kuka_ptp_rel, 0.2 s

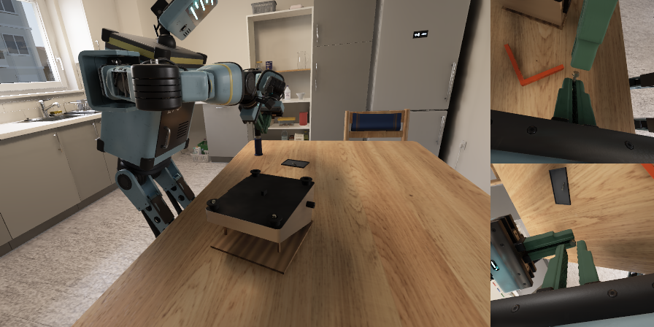R joints 107 41 -91 117 -91 48 -95, 445 -22 239, 11 65 -75, -13 -74 -66, 14. L joints 105 36 -92 103 111 -52 -43, 452 14 210, -12 -66 -74, -98 18 0, 3. Torso joints 450. Base. Camera 652 -931 419, -27 90 -34, 96 27 -7

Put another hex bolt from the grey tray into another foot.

R: PTP_REL {A1 -0.45, A2 -0.66, A3 -0.28, A4 -0.42, A5 -0.79, A6 -0.36, A7 0.34}
L: GRIP(0.1)
